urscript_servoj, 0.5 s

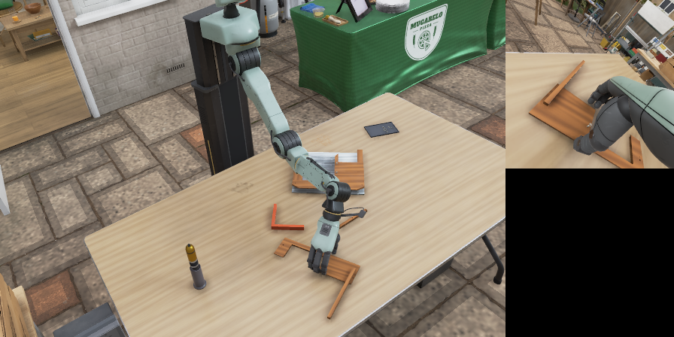R joints 16 47 50 -32 -78 61, 769 -292 29, -1 0 -100, 26 -97 -1, 83, tips 20 6 149, 27 108 150, 5 108 150, -16 109 146. Torso joints 556. Base. Camera 1429 -1123 1331, -61 49 -63, 69 72 -10
servoj([0.2728, 0.8152, 0.8661, -0.5586, -1.3607, 1.0691])
rq_move(71)
set_thumb([0.020, 0.006, 0.149])
set_index([0.027, 0.108, 0.150])
set_middle([0.005, 0.108, 0.150])
set_ring([-0.016, 0.109, 0.146])
set_torso([0.556])
set_base([0.000, 0.000, 0.0000])

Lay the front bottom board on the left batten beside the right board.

servoj([0.2729, 0.8162, 0.8375, -0.5627, -1.3351, 1.0855])
rq_move(108)
set_thumb([0.020, 0.017, 0.149])
set_index([0.027, 0.100, 0.150])
set_middle([0.005, 0.102, 0.150])
set_ring([-0.016, 0.103, 0.146])
